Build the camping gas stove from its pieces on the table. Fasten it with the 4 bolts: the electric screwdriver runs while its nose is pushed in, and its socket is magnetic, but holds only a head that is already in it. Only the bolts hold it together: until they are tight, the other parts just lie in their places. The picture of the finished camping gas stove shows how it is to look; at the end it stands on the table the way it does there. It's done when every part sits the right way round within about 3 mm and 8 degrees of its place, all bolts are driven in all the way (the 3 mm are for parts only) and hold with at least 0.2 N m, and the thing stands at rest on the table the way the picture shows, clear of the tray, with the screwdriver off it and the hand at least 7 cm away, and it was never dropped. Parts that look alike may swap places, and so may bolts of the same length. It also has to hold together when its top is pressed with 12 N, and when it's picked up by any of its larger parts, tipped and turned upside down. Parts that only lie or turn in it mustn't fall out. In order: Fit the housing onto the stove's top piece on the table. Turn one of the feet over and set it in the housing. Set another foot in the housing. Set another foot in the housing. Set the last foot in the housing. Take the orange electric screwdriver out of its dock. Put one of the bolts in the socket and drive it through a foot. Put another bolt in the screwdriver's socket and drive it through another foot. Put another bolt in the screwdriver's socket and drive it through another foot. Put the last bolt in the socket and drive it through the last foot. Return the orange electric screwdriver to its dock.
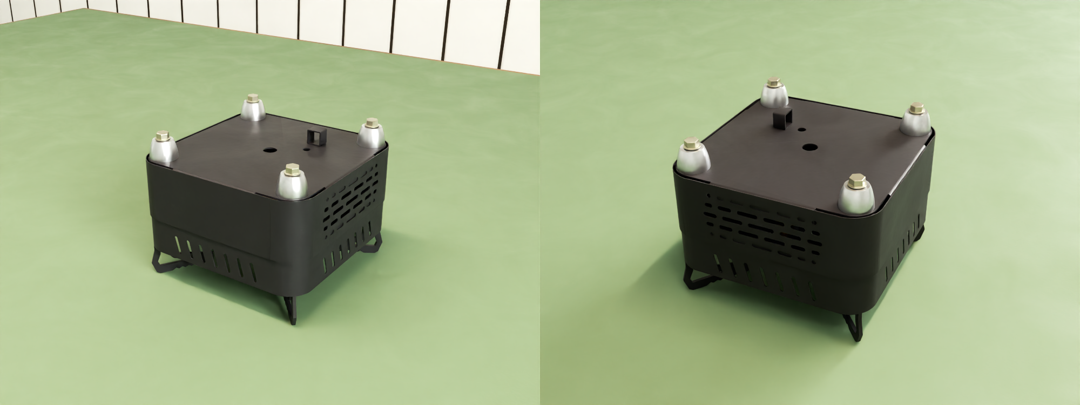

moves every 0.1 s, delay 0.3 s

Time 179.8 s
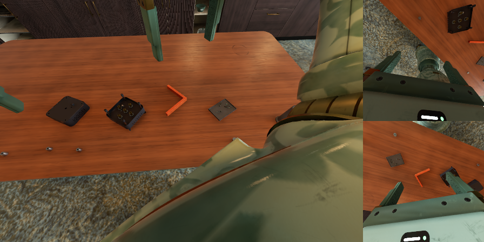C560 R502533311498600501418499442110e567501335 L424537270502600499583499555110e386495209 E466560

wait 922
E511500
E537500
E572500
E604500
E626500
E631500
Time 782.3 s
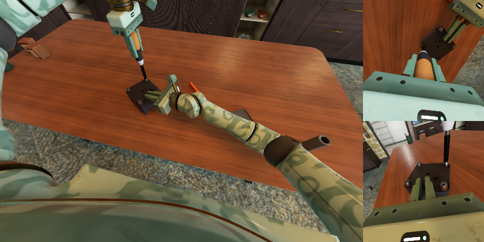C561 R462599337414527544545498589010e571586274 L457568360499600500475500403034e404528312 E514560

R500504500
hold
hold
hold
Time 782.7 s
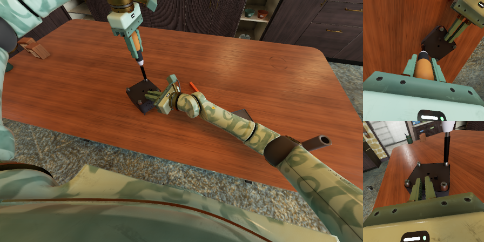C561 R462599337414527544545498589010e571586273 L457568360499600500475499403034e404528312 E514560

hold
hold
hold
hold
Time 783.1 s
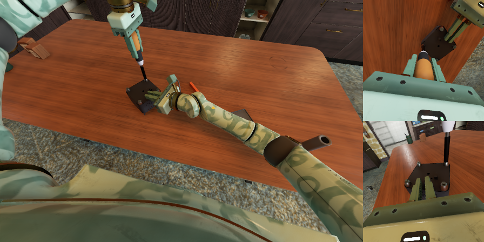C561 R462599337414527544545498589010e571586273 L457568360499600500475499403034e404528312 E514560

hold
hold
hold
hold
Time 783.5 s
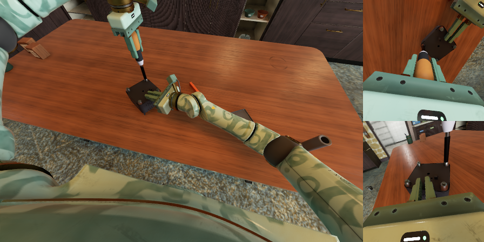C561 R462599337414527544545498589010e571586273 L457568360499600500475499403034e404528312 E514560

hold
hold
hold
hold
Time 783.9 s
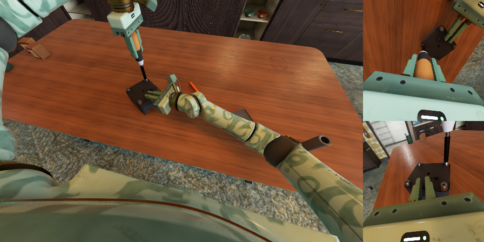C561 R462599337414527544545498589010e571586273 L457568360499600500475499403034e404528312 E514560

hold
hold
hold
hold
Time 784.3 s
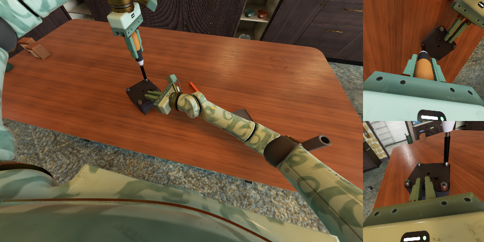C561 R462599337414527544545498589010e571586273 L457568360499600500475499403034e404528312 E514560

hold
hold
hold
hold
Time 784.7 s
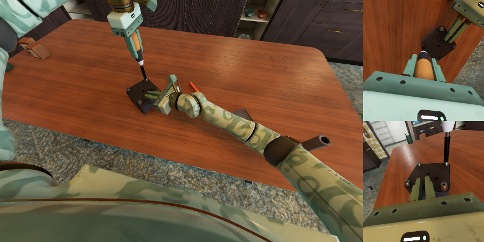C561 R462599337414527544545498589010e571586273 L457568360499600500475499403034e404528312 E514560

hold
hold
hold
hold
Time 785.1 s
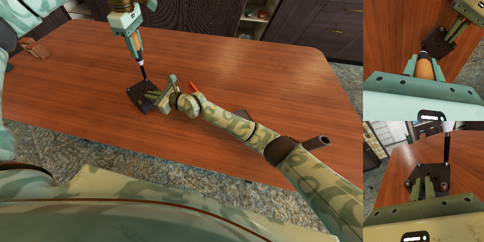C561 R462599337414527544545498589010e571586273 L457568360499600500475499403034e404528312 E514560

hold
hold
hold
hold
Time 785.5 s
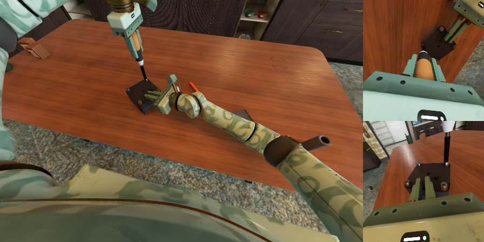C561 R462599337414527544545498589010e571586273 L457568360499600500475499403034e404528312 E514560

hold
hold
hold
hold
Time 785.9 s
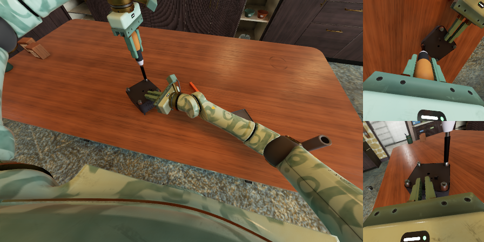C561 R462599337414527544545498589010e571586273 L457568360499600500475499403034e404528312 E514560

hold
hold
hold
hold
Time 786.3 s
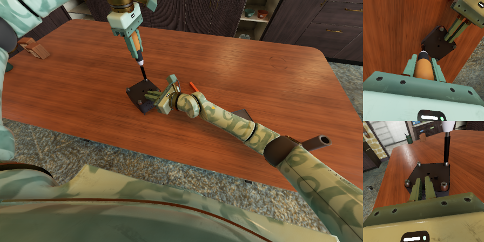C561 R462599337414527544545498589010e571586273 L457568360499600500475499403034e404528312 E514560

hold
hold
hold
hold
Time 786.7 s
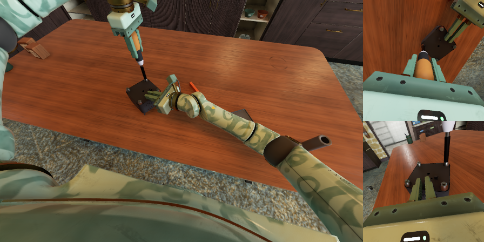C561 R462599337414527544545498589010e571586273 L457568360499600500475499403034e404528312 E514560

hold
hold
hold
hold
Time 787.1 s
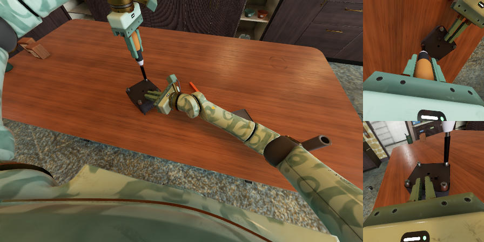C561 R462599337414527544545498589010e571586273 L457568360499600500475499403034e404528312 E514560

hold
hold
hold
hold
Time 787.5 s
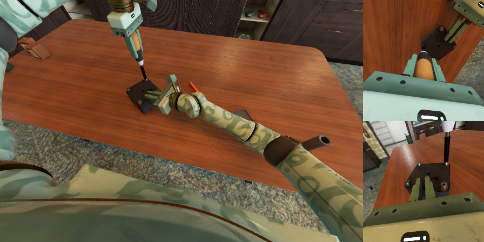C561 R462599337414527544545498589010e571586273 L457568360499600500475499403034e404528312 E514560

hold
hold
hold
hold
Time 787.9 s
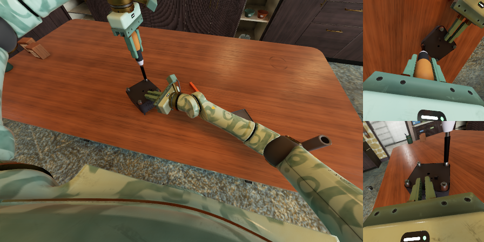C561 R462599337414527544545498589010e571586273 L457568360499600500475499403034e404528312 E514560

hold
hold
hold
hold
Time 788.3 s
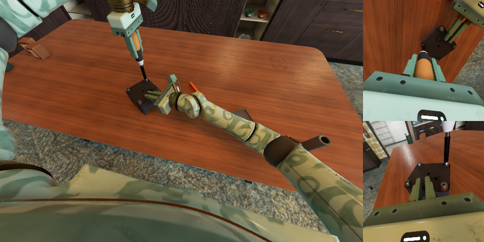C561 R462599337414527544545498589010e571586273 L457568360499600500475499403034e404528312 E514560

hold
hold
hold
hold
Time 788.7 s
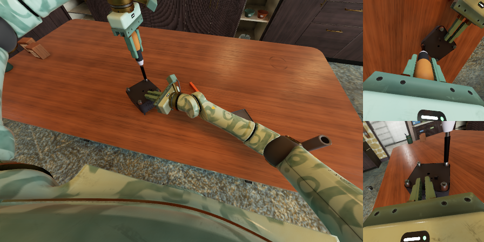C561 R462599337414527544545498589010e571586273 L457568360499600500475499403034e404528312 E514560

hold
hold
hold
L500502500
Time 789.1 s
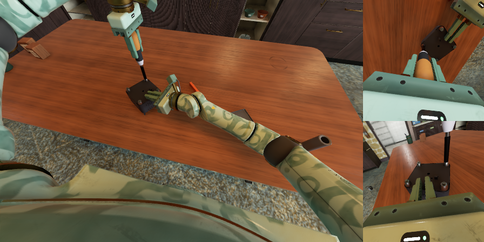C561 R462599337414527544545498589010e571586273 L457568360499600500475499403034e404528312 E514560

L500500500
L500498500
L500497500
L500496500
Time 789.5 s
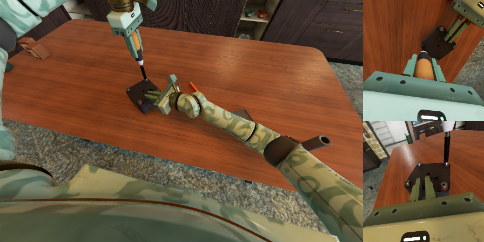C561 R462599337414527544545498589010e571586273 L457568360499600500475499403034e404528312 E514560

L500493500
L500487500
L500484500
R500501500 L500484500
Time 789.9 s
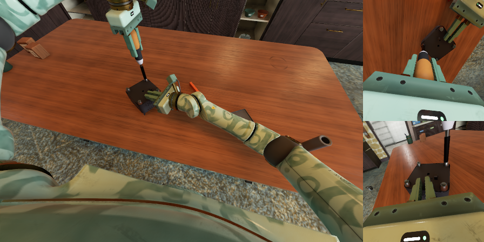C561 R462599336414527544545498589010e571586273 L457566360499600499475499403034e404526311 E514560

R501498500 L500485500
R501489500 L500490500
R504480499
R518479495
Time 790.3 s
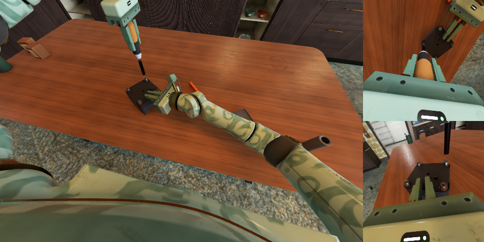C561 R462599337414528544545498589010e571586273 L457560360499600500475499403034e405523311 E514560

R536483491
R547488489
R551491487e549488486
R551494486
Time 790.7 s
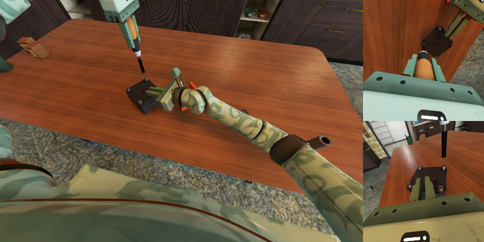C561 R470591335415528544545498589010e579585272 L457559360499600500475499403034e406522311 E514560

R551494485
R551493485
R551491485
R551491485
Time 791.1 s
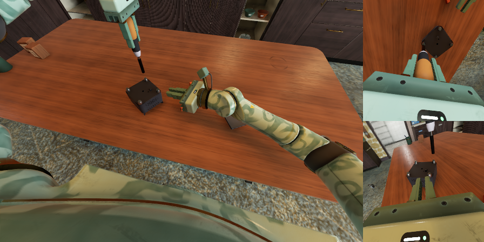C561 R489588331415528544545498589010e594581267 L457559360499600500475499403034e406522311 E514560

R550490485
R551491486
R552492486
R553493487
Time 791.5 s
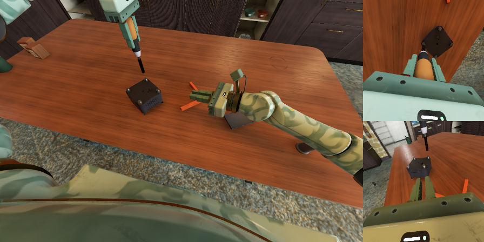C561 R513585324415528544545498589010e616571253 L457559360499600500475499403034e405522311 E514560

R553493487
R552493487
R552493488
R552493487
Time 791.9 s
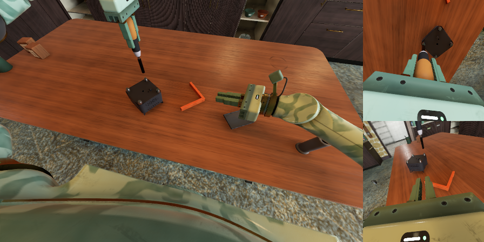C561 R535582319415529544545498589010e626567237 L457559360499600500475499403034e405522311 E514560

R552493486
R552493487
R552492488
R552492488
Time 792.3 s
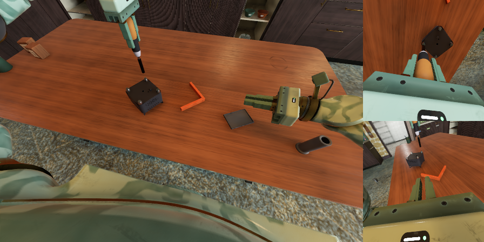C561 R554579314415529544545498589010e631563226 L457559360499600500475499403034e405522311 E514560

R553492488
R551493488
R547494489
R536496492
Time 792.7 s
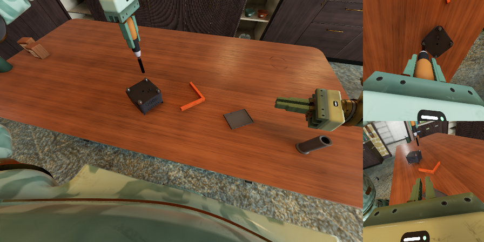C561 R576576310415529544545498589010e634555215 L457559360499600500475499403034e405522311 E514560

R525496494
R513498497
hold
hold
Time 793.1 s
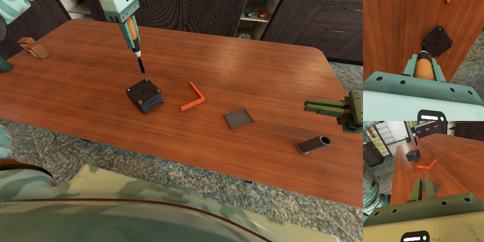C561 R593574306415528544545498589010e635549211 L457559360499600500475499403034e405522311 E514560

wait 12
R500499499
hold
hold
hold
B500495500
B500486500
B500475500
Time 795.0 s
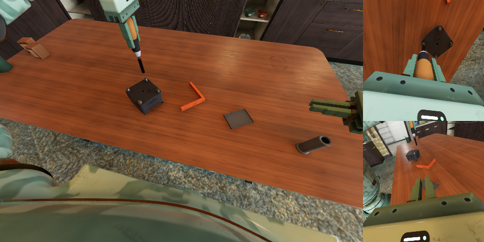C561 R595574305415528544545498589010e635548210 L457559360499600500475499403034e405522311 E514560

B500466500
B500458500
B500451501
B500445501
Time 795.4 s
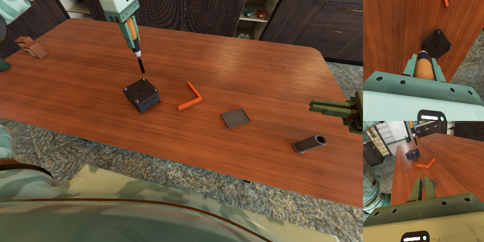C560 R601572304415529545547498588010e641546207 L463557361499600500473499404034e413520312 E514560

B501442500
B501440500
B500441500
B500442501
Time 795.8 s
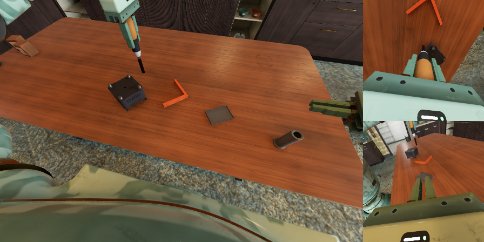C560 R603572303416529546547498588010e644546206 L466557360499600500473499404034e417521312 E514560

B500447501
B500453500
B500461500
B500470500
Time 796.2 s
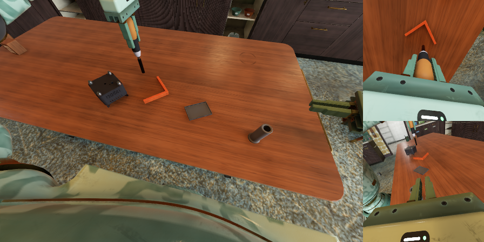C560 R601573304415528544546498589010e642547208 L463558360499600500474499403034e414521311 E514560

B500480500
B500490500
hold
hold
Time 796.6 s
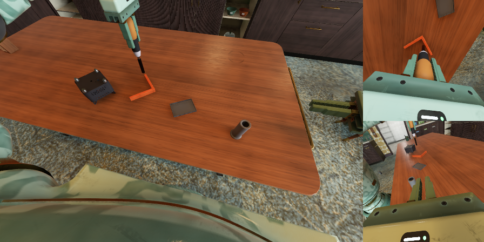C560 R598574304415528545546498589010e636548209 L460559361499600500474499404034e408522313 E514560

hold
hold
hold
hold
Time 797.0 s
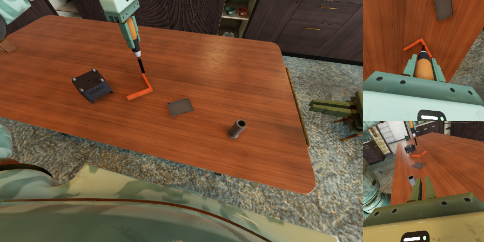C560 R598570308416529545547498588010e636545212 L460556365499600500473499404034e408519317 E514560

hold
hold
hold
hold
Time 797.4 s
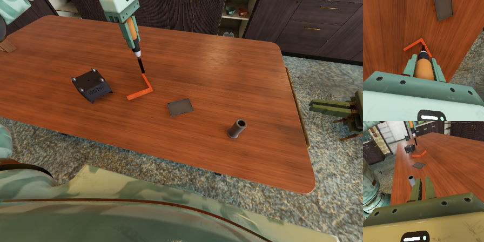C560 R598570308416529545547498588010e636545212 L460556365499600500473499404034e408519317 E514560

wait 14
L505499496
L513499491
L524499484
L533499479
L540500475
L543499473
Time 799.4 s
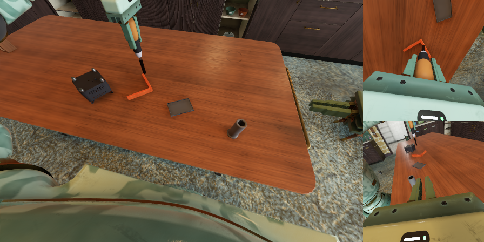C560 R598570308416529545547498588010e636545212 L463556363499600500473500404034e409519317 E514560

L544500472
L544501472
L544502472
L544502472
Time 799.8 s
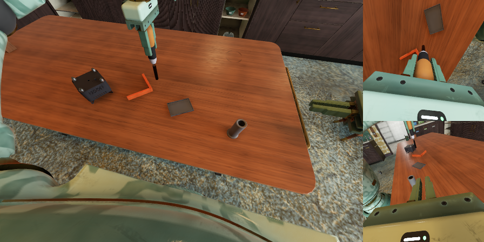C560 R598570308416529545547498588010e636545212 L478556354498600500473500404034e416516320 E514560

L544501473
L544499474
L544498474
L544499473
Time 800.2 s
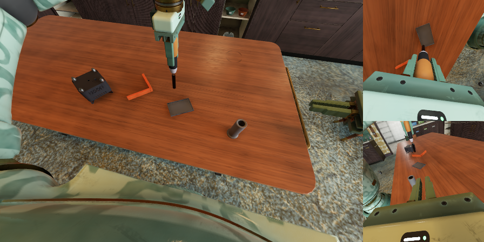C560 R598570308416529545547498588010e636545212 L499558341498600500473499404034e432513323 E514560

L545500471
L545500471
L544499472
L543500473
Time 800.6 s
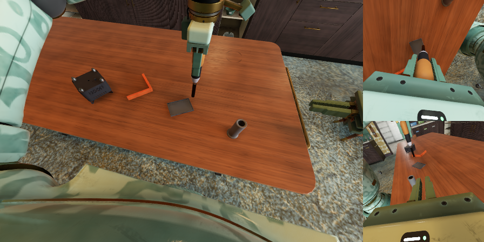C560 R598570308416529545547498588010e636545212 L518558329498600500473499404034e448510322 E514560

L543501474
L544501475
L542500475
L539500476
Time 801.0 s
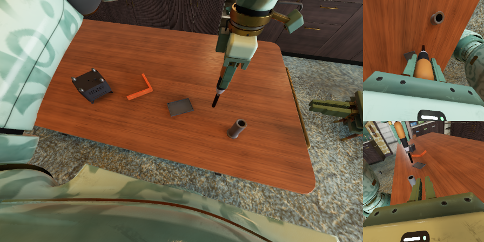C560 R598570308416529545547498588010e636545212 L536559318498600500473499404034e467508318 E514560

L531499481
L522499487
L511498493
hold
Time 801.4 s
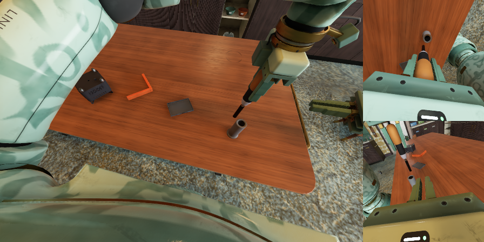C560 R598570308416529545547498588010e636545212 L553560307498600500473499404034e483509310 E514560

hold
hold
hold
hold
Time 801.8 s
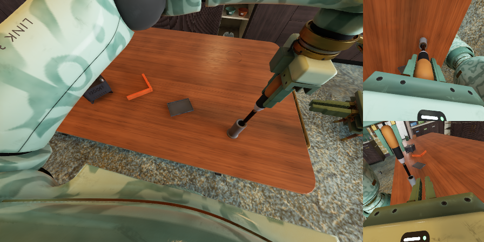C560 R598570308416528545547498588010e636545212 L558560305499600500473500404034e485509308 E514560

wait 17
L498504499
L497512499
L497522500
L498530500
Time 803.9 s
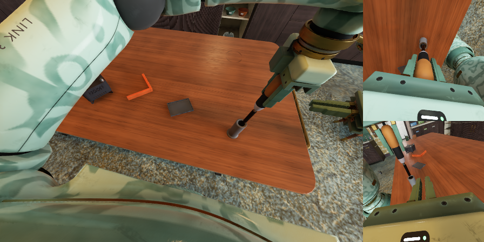C560 R598570308416528545547498588010e636545212 L558560305499600500473500404034e485509308 E514560

L499535500
L499536499
L498532499
L499525499
